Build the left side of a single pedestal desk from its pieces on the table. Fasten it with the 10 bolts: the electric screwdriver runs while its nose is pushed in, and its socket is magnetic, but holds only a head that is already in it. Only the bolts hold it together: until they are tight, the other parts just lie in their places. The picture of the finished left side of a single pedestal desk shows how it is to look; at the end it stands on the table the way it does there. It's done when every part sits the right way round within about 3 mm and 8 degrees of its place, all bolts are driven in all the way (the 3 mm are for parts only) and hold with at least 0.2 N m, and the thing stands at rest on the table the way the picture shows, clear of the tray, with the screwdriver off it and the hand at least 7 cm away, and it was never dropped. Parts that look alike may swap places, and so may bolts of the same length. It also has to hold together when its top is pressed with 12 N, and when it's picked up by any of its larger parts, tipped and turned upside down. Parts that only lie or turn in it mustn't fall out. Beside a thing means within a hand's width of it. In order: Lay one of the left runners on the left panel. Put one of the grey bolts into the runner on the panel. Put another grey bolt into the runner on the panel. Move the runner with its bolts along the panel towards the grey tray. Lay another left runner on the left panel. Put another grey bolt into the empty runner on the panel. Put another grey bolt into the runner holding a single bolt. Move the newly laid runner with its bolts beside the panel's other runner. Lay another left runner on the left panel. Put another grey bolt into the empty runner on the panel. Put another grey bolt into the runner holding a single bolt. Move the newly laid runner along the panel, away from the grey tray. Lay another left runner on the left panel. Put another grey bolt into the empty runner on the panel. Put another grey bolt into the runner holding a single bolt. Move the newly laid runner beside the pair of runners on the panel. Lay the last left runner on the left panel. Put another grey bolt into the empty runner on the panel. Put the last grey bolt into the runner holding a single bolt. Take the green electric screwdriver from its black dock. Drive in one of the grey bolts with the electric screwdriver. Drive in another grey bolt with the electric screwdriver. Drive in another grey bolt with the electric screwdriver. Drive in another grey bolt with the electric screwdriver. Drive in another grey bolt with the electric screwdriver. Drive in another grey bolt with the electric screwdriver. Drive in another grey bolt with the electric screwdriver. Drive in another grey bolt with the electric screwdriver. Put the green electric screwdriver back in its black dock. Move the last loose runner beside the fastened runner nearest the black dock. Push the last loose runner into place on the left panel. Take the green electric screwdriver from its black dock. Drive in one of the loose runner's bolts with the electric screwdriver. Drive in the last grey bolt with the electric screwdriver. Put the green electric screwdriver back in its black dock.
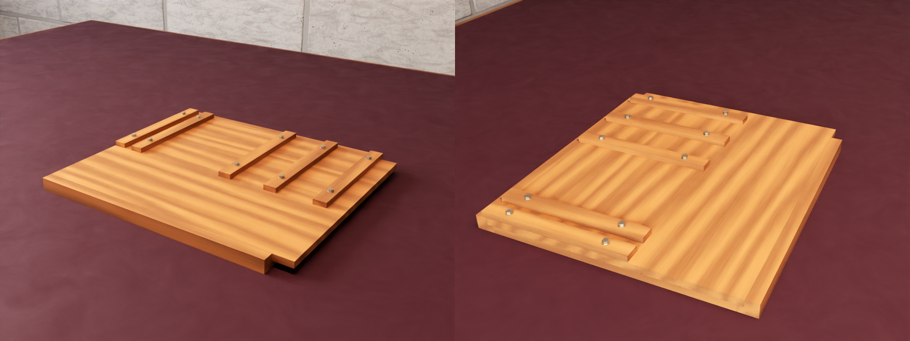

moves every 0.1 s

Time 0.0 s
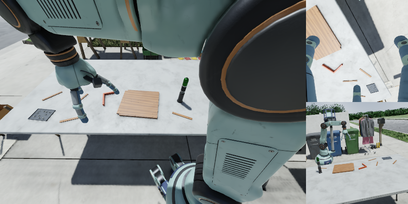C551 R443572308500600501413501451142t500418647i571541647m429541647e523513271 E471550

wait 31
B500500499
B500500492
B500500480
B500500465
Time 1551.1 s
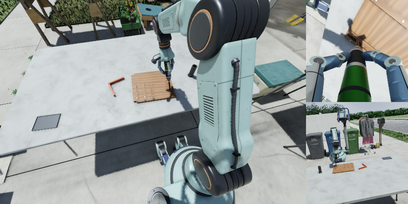C562 R521621365519596477480527594027t500477646i519509646m483513646e531530302 E486562

R514484525518500516500
R513485524516500515500
R510488519513500511500
R506493511507500506500
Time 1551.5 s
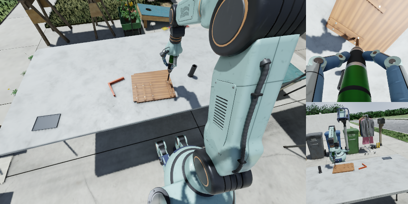C562 R525615375500600499477501597027t500477646i519509646m483513646e538523296 E486562

R502497503
hold
hold
hold
hold
hold
hold
hold
R500499500
hold
hold
hold
hold
hold
hold
hold
hold
hold
hold
hold
hold
hold
hold
Ri466482475
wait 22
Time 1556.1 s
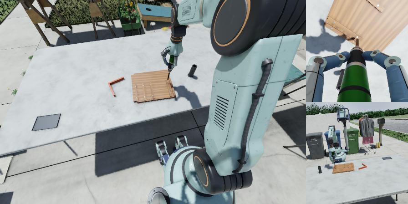C562 R525615375499600499477501597027t500477646i519509646m483513646e539523295 E486562

R499500499
R499502499
R498504498500500499500
R498506497
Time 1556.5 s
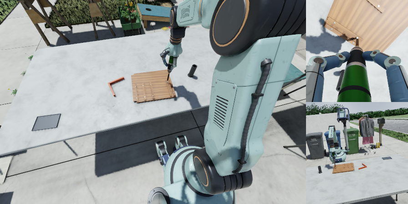C562 R525617375500600499477501597027t500477646i519509646m483513646e538523295 E486562

R498506497
R499505498
hold
R500501500
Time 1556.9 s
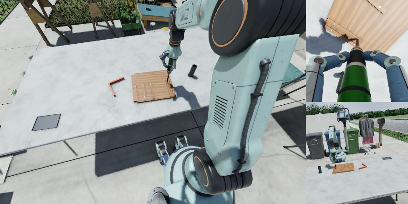C562 R524619374500600499477501597027t500477646i519509646m483513646e538523296 E486562

hold
hold
hold
Rm533478473
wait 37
R500499500
R500500500
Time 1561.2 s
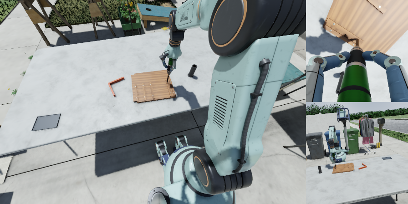C562 R524620374500600499477501597027t500477646i519509646m483513646e538523296 E486562

R500501500
R500501500
R500501500
R500501500
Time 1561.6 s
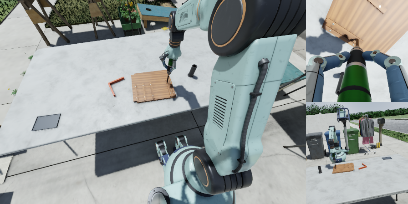C562 R524620374500600499477501597027t500477646i519509646m483513646e538523296 E486562

R500502500
Rm532477473
hold
hold
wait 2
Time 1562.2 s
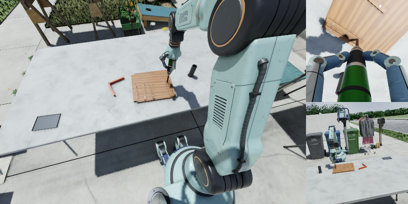C562 R524621374500600499477501597027t500477646i519509646m483513646e538523296 E486562

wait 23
Rm533478473
hold
hold
hold
R500500500500500500500
hold
Rt500528485
hold
hold
hold
hold
hold
hold
hold
hold
hold
hold
Rm533477472
R500501500
R500502500
R500503500
R500504499
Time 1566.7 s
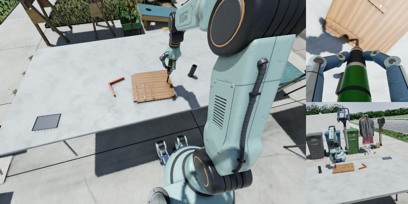C562 R524621374500600499477501597027t500477646i519509646m483513646e538524297 E486562

R500505499
R500505500
R500506500
R500506500
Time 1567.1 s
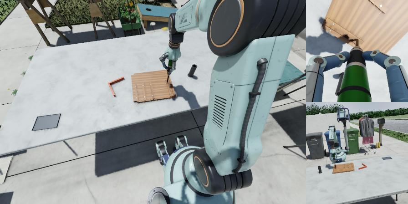C562 R524622374500600499477501597027t500477646i519509646m483513646e538524297 E486562

R500506500
R500507500
hold
R500508500m532477473
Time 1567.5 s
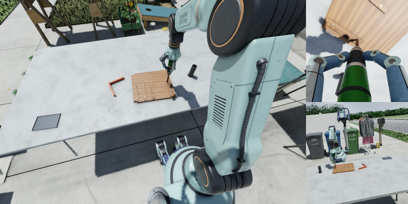C562 R524622375500600499477501597027t500477646i519509646m483513646e538524297 E486562

R500509500
R500509500t500529484m532478475
R500510500
hold
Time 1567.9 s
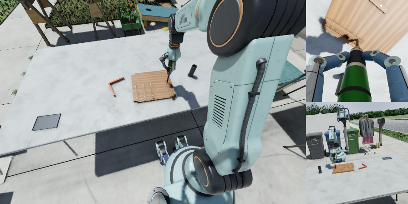C562 R524622375500600499477501597027t500477646i519508646m483513646e538524297 E486562

R500511500
R500512500
hold
R500513500
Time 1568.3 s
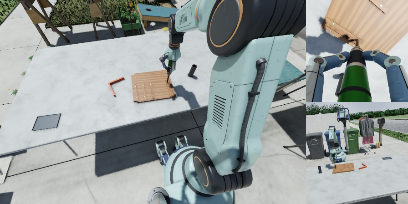C562 R524623375500600499477501597027t500477646i519508646m483513646e538524297 E486562

hold
R500514500
hold
R500515500
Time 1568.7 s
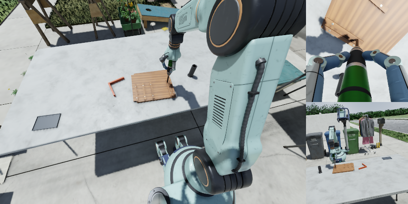C562 R524623375500600499477501597027t500477646i519508646m484513646e538524298 E486562

hold
R499516500
hold
R500517500
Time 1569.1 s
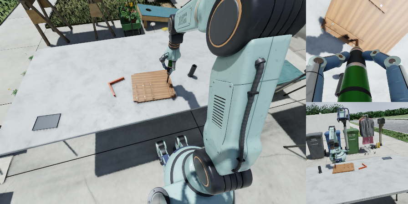C562 R524623375500600499477501597027t500477646i519508646m484514646e537524298 E486562

hold
hold
R500517500
hold
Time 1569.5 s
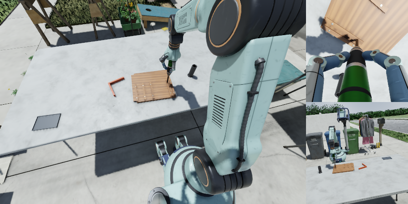C562 R524623375500600499477501597027t500477646i519508646m484514646e538524298 E486562

hold
hold
hold
hold
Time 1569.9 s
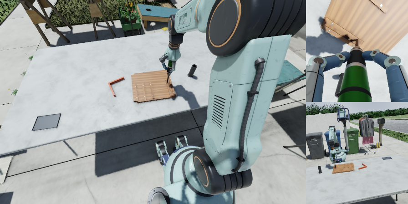C562 R524623375500600499477501597027t500477646i519508646m484514646e538524298 E486562

hold
hold
hold
hold
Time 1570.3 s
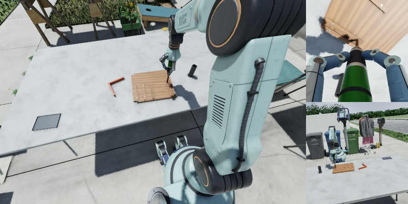C562 R525623375500600499477501597028t500477646i521506646m487516645e537524298 E486562

hold
Ri463487475m527475476
hold
R500515501i467500479m514469480
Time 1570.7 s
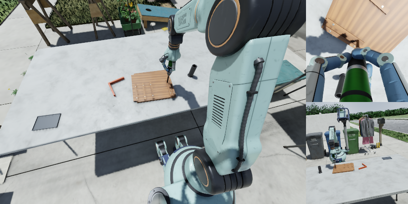C562 R524624375500600498476502597025t500480645i514488640m505523639e537525298 E486562

Rt500528484i468501481m514468481
Rt500528485i474505486
Rt500529484m508470485
Ri475505486
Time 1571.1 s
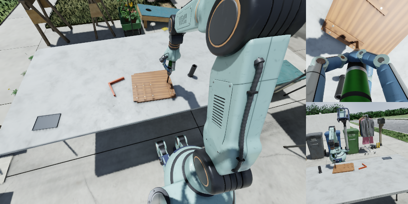C562 R524623374499600498477502597022t500482646i509486637m507521638e538525299 E486562

Rm509470484
hold
hold
hold
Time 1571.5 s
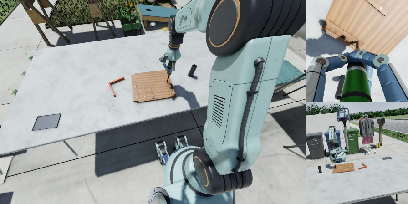C562 R524623374499600498477502597022t500482646i509486638m507521639e538525299 E486562

hold
hold
hold
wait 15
R502517502t500526485i479502487m509474485
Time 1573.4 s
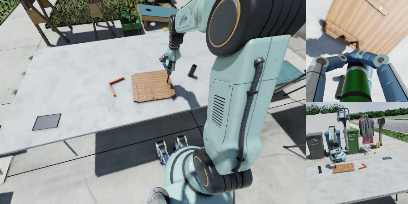C562 R524623374498600498477502597022t500482646i509486638m507521639e538525299 E486562

Rt500512494i491509498m498481496
Rt500495500i509519506m480492505
Rt500489501i518524509m471498508
Rt500489501i520527509m468497507
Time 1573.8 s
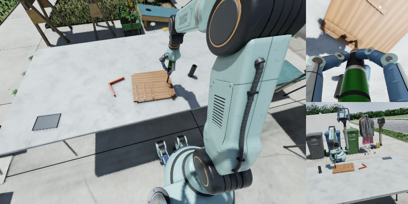C562 R524623375499600499477500597032t500474646i521502644m491522644e538524298 E486562

R502517500t500492501i516522505m471497505
Rt500498500i504511501m481498501
Rt500501500i497503500m496496500
Rt500495500i501502500m498499500
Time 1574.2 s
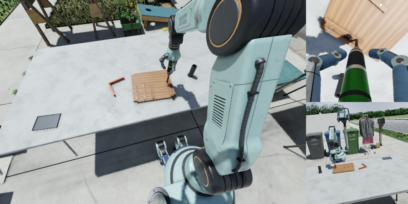C562 R524623375500600500477500597050t500470647i528516647m469517647e538524298 E486562

Rt500495500i502501500m501500500
R500517500499500500500
hold
R500517500499500500500
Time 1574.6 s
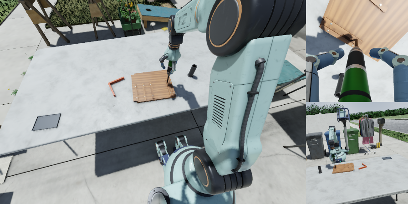C562 R524623375500600501477499597055t500465647i531518647m469518647e538524298 E486562

hold
Rt500505500i495497500m504498500
hold
Rt500505500i495497500m504498500
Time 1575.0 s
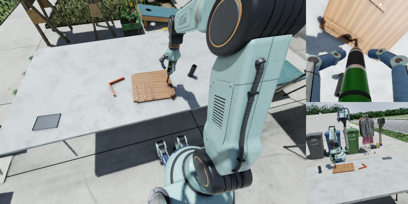C562 R524623376500600501477499597047t500469647i527515647m472516646e537524298 E486562

Rt500505500i495497500m504498500
Rt500505500i495497500m504498500
Rt500505500i495497500m504497500
Rt500505500i495497500m504497500
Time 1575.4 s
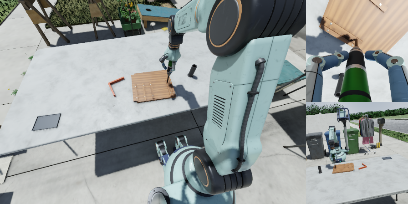C562 R524623375500600501477499597035t500475647i521512647m477513647e537524298 E486562

Rt500505500i495497500m504497500
Rt500500499i495497500m504498500
Ri495497500m500500499
Rt500512495i486492492m514492493
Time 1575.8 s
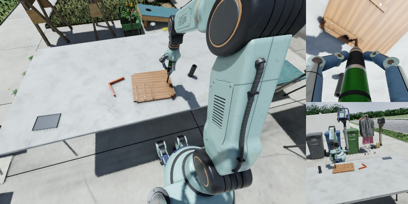C562 R524623376500600501477499597031t500475646i518510648m478513647e537524298 E486562

Rt500524490i474485482m527485484
Rt500531483i465480471m536480474
Rm535480475
hold
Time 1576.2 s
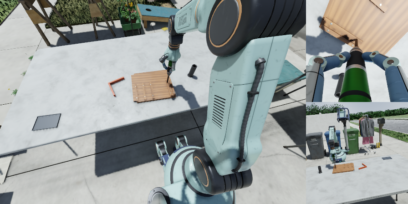C562 R524624375500600500477500597027t500478646i517510647m480513646e537524298 E486562

hold
Rt500529484
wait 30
R500515500
R500512500
R501508500
R501502501499500501500
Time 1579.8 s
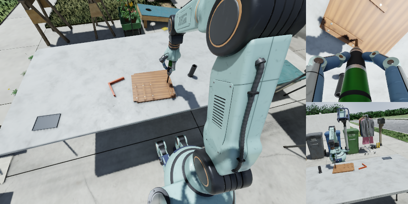C562 R524623375500600500477500597027t500478646i517510647m480513646e538524297 E486562

R504499502499500503500
R510498503499500507500
R515499504498499511500
R518501505497499513500
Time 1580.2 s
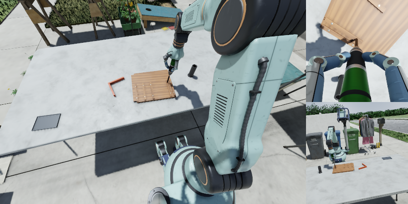C562 R528622376490600497477500597027t500478646i517510647m480513646e541524298 E486562

R518503505497500513500i466480472
R518504504497500513500
R517504504498500513500i466481472
R516504504498500512500
